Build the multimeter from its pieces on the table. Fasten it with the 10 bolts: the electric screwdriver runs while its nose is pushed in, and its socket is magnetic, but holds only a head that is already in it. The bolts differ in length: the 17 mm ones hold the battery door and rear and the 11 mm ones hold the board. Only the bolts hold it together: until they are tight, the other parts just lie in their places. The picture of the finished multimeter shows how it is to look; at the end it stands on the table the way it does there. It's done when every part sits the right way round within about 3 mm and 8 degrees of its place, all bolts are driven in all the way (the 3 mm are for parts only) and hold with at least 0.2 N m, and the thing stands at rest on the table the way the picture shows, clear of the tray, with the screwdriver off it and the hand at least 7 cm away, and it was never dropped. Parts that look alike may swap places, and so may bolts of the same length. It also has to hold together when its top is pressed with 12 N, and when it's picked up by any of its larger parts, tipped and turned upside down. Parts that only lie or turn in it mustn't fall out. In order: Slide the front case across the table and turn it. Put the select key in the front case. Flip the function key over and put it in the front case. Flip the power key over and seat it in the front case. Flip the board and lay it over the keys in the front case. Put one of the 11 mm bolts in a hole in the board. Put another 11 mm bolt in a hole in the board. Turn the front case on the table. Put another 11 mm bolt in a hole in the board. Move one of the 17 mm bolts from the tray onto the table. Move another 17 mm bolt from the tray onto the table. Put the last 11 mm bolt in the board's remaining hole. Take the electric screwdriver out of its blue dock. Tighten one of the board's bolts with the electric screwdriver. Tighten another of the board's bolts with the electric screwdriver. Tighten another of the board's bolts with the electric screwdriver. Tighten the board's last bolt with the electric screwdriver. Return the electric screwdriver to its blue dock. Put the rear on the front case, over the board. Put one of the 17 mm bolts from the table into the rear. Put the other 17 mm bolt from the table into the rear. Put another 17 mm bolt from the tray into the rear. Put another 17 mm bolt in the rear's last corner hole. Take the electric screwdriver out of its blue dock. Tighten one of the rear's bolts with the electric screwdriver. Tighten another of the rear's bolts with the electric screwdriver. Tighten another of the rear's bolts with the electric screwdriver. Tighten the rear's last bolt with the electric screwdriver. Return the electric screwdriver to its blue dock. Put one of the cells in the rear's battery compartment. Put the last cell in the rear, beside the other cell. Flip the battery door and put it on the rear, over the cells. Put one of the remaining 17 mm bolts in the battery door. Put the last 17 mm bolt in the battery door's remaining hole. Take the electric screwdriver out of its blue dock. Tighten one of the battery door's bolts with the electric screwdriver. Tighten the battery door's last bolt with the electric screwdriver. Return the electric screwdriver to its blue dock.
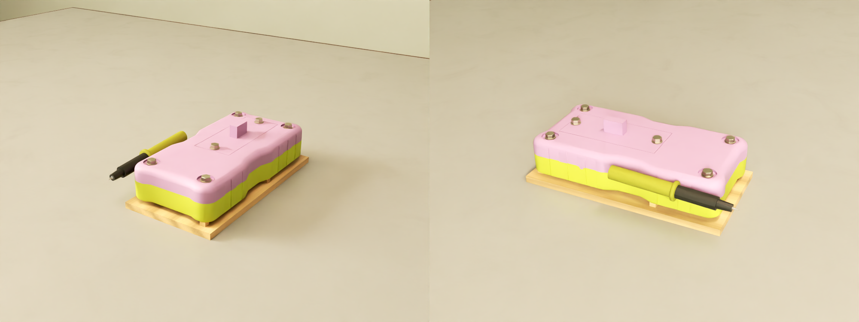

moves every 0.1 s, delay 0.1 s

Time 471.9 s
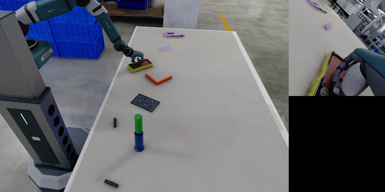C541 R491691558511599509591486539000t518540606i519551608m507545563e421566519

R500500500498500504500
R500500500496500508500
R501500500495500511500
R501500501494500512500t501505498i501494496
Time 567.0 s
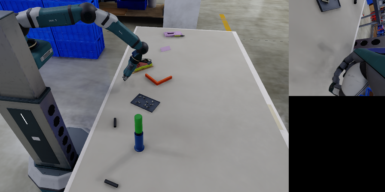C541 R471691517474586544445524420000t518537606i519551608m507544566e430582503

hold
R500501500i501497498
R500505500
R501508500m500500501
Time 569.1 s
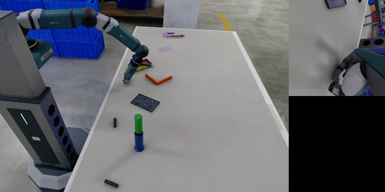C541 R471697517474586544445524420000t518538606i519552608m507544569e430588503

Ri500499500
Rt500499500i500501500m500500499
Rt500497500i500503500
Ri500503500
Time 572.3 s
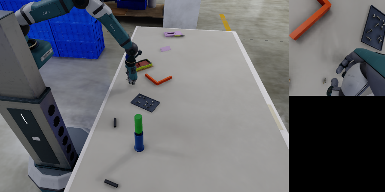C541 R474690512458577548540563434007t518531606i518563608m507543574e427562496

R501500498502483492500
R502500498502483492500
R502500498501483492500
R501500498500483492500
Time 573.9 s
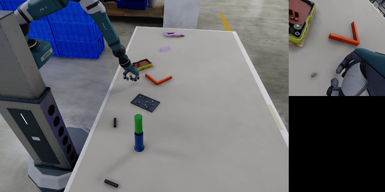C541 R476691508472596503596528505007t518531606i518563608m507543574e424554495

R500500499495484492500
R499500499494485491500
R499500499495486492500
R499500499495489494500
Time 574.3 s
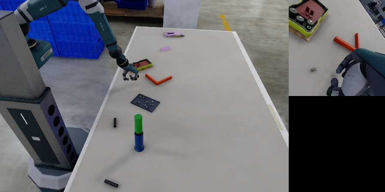C541 R477691507483598492596518523007t518531606i518563608m507543574e423553495

R500500500497493496500
hold
hold
hold
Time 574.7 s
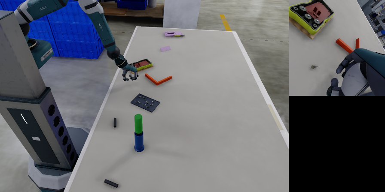C541 R477691506491598485594514533007t518531606i518563608m507543574e423553496

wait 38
R500500500500499499500
R499500502498496496500
R498500504497492493500
R496501505495489491500
R496501506494487489500
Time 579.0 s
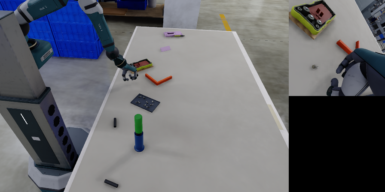C541 R477691507497598483592510538007t518531606i518563608m507543574e423553497

R496501506494486488500
R496501506494487488500
R495502506493487488500
R496502506493488488500
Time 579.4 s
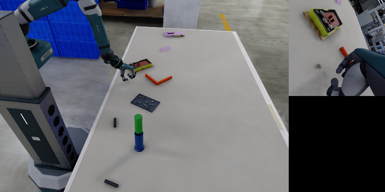C541 R476691509516596476584500554007t518531606i518563608m507543574e423554499

R496502506493488487500
R496502506493488487500i500499499
R496502506492489487500i500499500
R496502506492489487500
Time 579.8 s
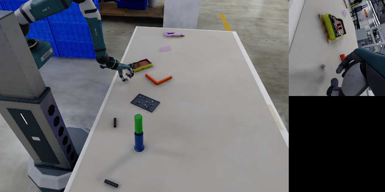C541 R475691511538588470572492568007t518531606i518563608m507543574e424558502

R495502506492489487500
R495503506492490487500
R496503506491490486500
R496502506491491486500i500499499
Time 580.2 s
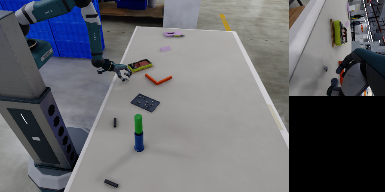C541 R474692514557575468559489580007t518531606i518563608m507543574e426564505

R496502505491491486500
R496503505491492485500
R497503506491492485500
R497504506491493486500
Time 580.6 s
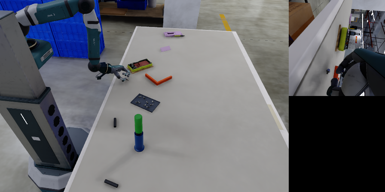C541 R474692516575557467546489588006t518531606i518562607m507543574e427573508

R498508504493495490500
R499511502496497494500
R499508501
hold
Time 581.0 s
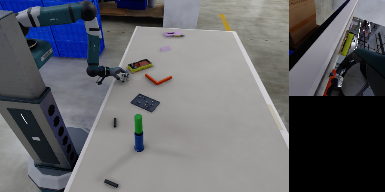C541 R473694518585542468539492592006t518531606i518562607m507543574e428583510

R499500500500500500500
R500500500
hold
R500501500
R500503500
R500504500
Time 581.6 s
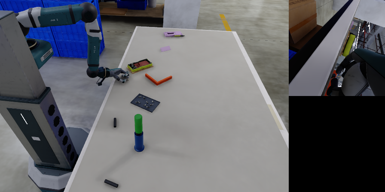C541 R473695518585541468538492592006t518531606i518562607m507543574e428584510

hold
hold
Rt501500501i500500501
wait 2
Rt501501501i500498500
Rt501505500i501494499
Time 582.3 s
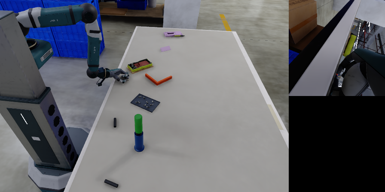C541 R473696518585542468538492592006t517532606i518562608m507543574e428585510

Ri501494500
Ri501495500
Ri500495500
Ri500495500
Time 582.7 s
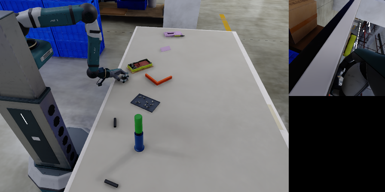C541 R473696518585542468538492592000t517536606i519556608m507543574e428585510

Rt501498499i500499499
Rt501501498i501498498m500500498
Rm500500497
Rt501503499i501497499m500500497
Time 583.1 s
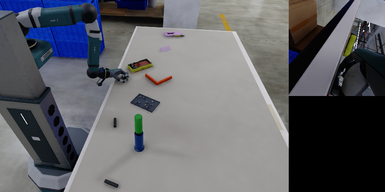C541 R473696518585541468538492592000t517535605i519553607m507543573e428585510

Ri500497499m500500497
Rt500502500i500497499m500500497
Rt500503500i500497499m500500497
Rm500500497
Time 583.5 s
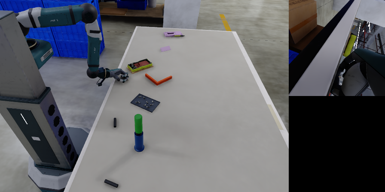C541 R473696518585542468538492592000t517537605i519552607m507543569e428585510

Rt501504499i501497499m500500497
Rm500500497
Rm500501498
Ri500496498
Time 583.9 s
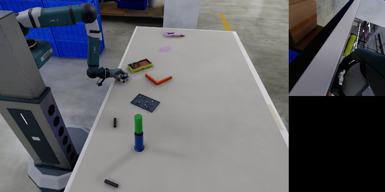C541 R473696518585541468538492592000t518537606i520552607m507543565e428585510

Rm500501499
hold
Rt501504498
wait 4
R500494500
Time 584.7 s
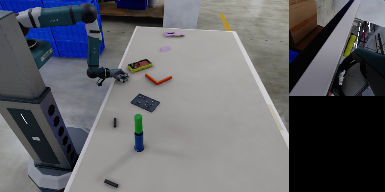C541 R473696518585541468538492592000t517537606i519552607m507545564e428585510

R500486500i501497499
R500483500504502503500
R500486500508504507500t500503498m500500501
R500491500511505511500
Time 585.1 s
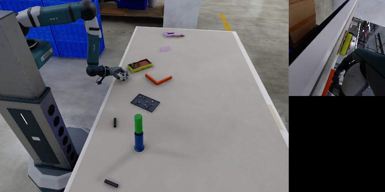C541 R473692518585542468538492592000t518537606i520552608m507545564e428580510

R501494500512506512500
R501496499512507512500
R501496499512508512500
R501496499512508512500
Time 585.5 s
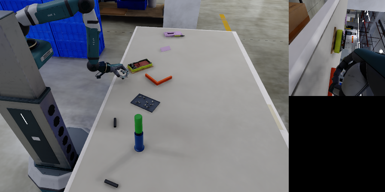C541 R473690518575559470547484587000t517537606i520551608m507545565e427571509

R501497500511508512500
R501497500511509512500
R501497500511509512500t501503498
R501497499511510512500
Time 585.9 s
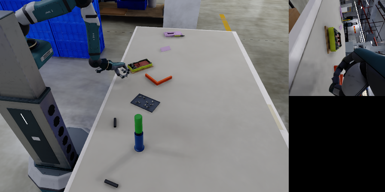C541 R472689518558577474562479576000t517537606i520551608m507545565e425564507

R501497499511510512500
R501497499511510511500
R501497499510511511500
R501497499510511511500
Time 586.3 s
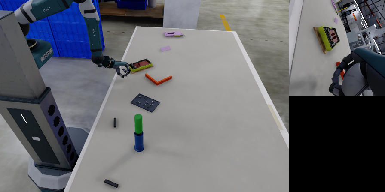C541 R472688518541589480575479563000t518537606i520551608m507545565e424558505

R501497499510511511500
R501498499510512510500
R501498499510512510500
R501498499509512511500
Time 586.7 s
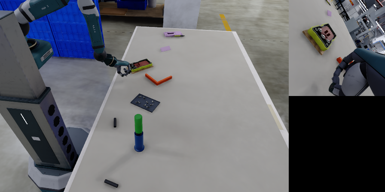C541 R472688518524596489587483546000t518537606i520551608m507545565e422554503

R501498499508512511500
R501498499507511509500i500498499
R501498499506510507500
R500499499504506504500
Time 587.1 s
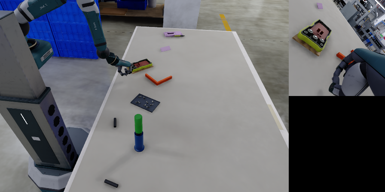C541 R472687518509600498595492529000t518537606i520551608m507545565e421551502

hold
hold
hold
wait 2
R500492500t501503499m500500501
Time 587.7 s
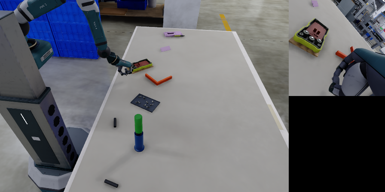C541 R472687518506600501597494524000t518537606i520551608m507545565e421550501

R501479501t501502499i500499499m500499502
R506476511500498500500m500499503
R514482526500496499500t500501500i500499500m500499503
R521491537501494498500m500500503
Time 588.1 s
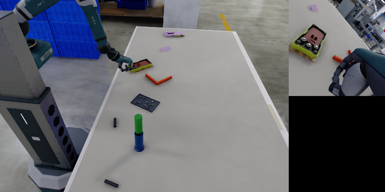C541 R473680520506600502596494526000t518537606i519552608m507544567e418545501

R524496542501494498500
R523499542501494498500m499500502
R523499543501494498500
R524500543501494497500m500500502
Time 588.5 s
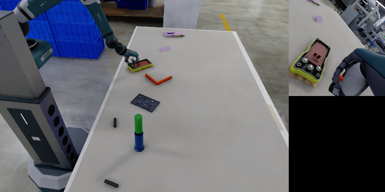C541 R482678535508600503594492533000t518537606i519551608m507544570e418548508

R525499543501494497500
R524500542501495497500
R524500542501495498500
R519506534501496498500i500500499
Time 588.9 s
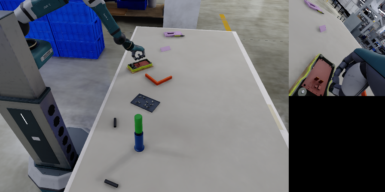C541 R494678554511599505590488541000t518537606i519551608m507543571e419555515

R512515520
R505516509
R501508503501500499500t499500500
hold
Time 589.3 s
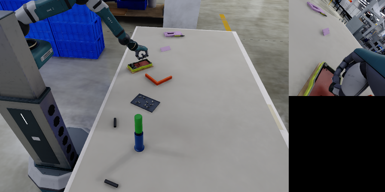C541 R499683562512599506589487544000t518538606i519552608m507544572e420564519

hold
Rt501500500i500499500
hold
hold
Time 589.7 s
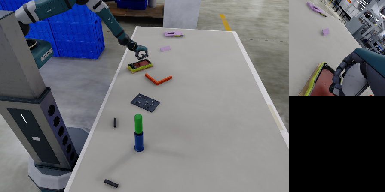C541 R499683562513599506589486544000t518537606i519552608m507544572e420564520

hold
Ri500499499
hold
hold
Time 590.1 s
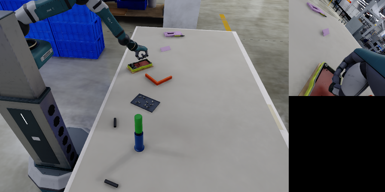C541 R499683562513599506589486544000t518537606i519552608m507544572e420564520

hold
hold
R509502500
R522504500500502500500
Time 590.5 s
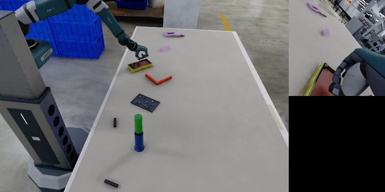C541 R499683562513599506589486544000t518537606i519552608m507544572e420564520

R527509499
R524512499500502500500t499501500
R514510499
hold
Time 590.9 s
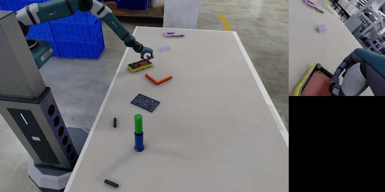C541 R509687562512599506590486541000t518537606i519552608m507544572e423573519

hold
hold
hold
R501500500
hold
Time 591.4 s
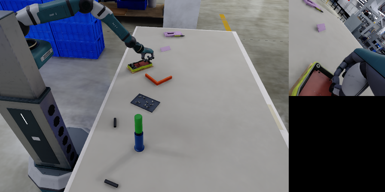C541 R509687562513599506590486541000t517537606i519552608m507544572e424574518

hold
hold
Rt501500500
hold
Ri500499500
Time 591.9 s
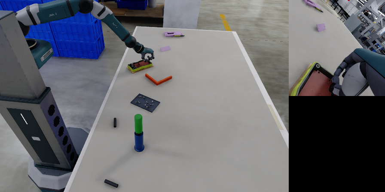C541 R509687562513599506590486541000t518537606i519552608m507544572e424575518

hold
hold
hold
Rt500501499
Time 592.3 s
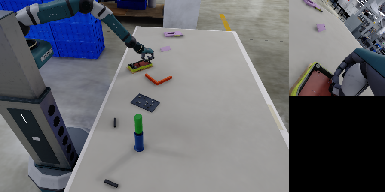C541 R509687562513599506590486541000t518537606i519552608m507544572e424575518

R500502500
R501505501
R501505501
hold
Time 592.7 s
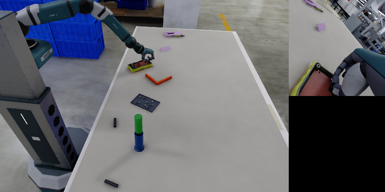C541 R510688562513599506590486541000t518537606i519552608m507544572e424576518

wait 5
R499500500
hold
hold
hold
hold
Rt499500500
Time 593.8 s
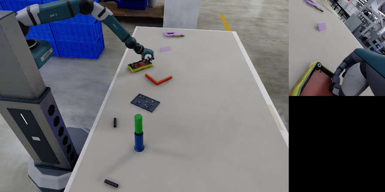C541 R510689562513599506590486541000t518537606i519552608m507544572e424576519

R500502500
R500504500
R500505500
hold
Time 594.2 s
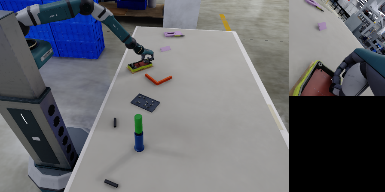C541 R509690562513599506590486541000t517537606i519552608m507544572e424577519

hold
Rt501501500
Ri500499499
hold
